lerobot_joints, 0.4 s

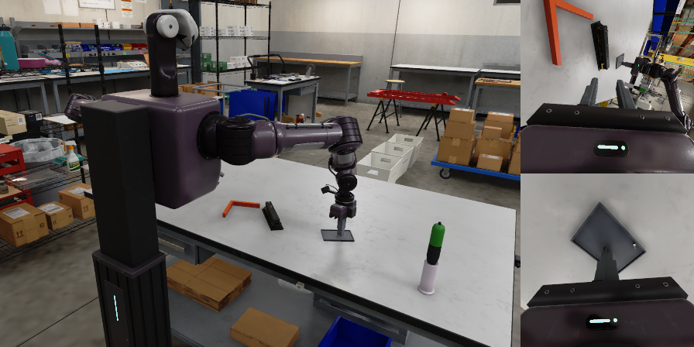R joints 91 39 -127 66 -56 14 -139, 559 -342 26, 0 0 -100, 99 -16 0, 0. L joints 77 82 -109 123 -12 13 -30, 435 137 170, 37 -78 -50, 22 -45 86, 32. Torso joints 727. Base. Camera -654 -758 719, 79 51 -35, 55 -84 2
{"right_j1.pos": 90.7, "right_j2.pos": 38.8, "right_j3.pos": -126.7, "right_j4.pos": 66.4, "right_j5.pos": -56.3, "right_j6.pos": 14.0, "right_j7.pos": -138.9, "right_grip.pos": 0, "left_j1.pos": 76.9, "left_j2.pos": 81.9, "left_j3.pos": -108.8, "left_j4.pos": 123.4, "left_j5.pos": -11.6, "left_j6.pos": 13.0, "left_j7.pos": -30.1, "left_grip.pos": 29, "t1.pos": 726.7, "forward.pos": 0.0, "left.pos": 0.0, "turn_left.pos": 0.0}

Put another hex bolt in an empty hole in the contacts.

{"right_j1.pos": 91.9, "right_j2.pos": 38.1, "right_j3.pos": -126.0, "right_j4.pos": 67.5, "right_j5.pos": -57.9, "right_j6.pos": 13.9, "right_j7.pos": -137.6, "right_grip.pos": 22, "left_j1.pos": 76.9, "left_j2.pos": 81.9, "left_j3.pos": -108.8, "left_j4.pos": 123.4, "left_j5.pos": -11.6, "left_j6.pos": 13.0, "left_j7.pos": -30.1, "left_grip.pos": 29, "t1.pos": 726.7, "forward.pos": 0.0, "left.pos": 0.0, "turn_left.pos": 0.0}
